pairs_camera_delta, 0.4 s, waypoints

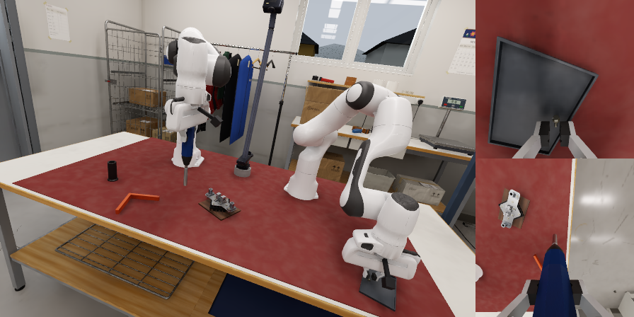R -160 -72 744, -13 93 34, -31 29 -91, 34. L 430 377 746, -14 93 35, -96 -21 19, 12. Camera 576, 13 -93 -35

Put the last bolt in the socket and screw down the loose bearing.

R: position x=+0 y=-1 z=-1 grip=-10 | L: position x=-3 y=+3 z=+1 rotation rx=-0.2 ry=+0.0 rz=+0.0
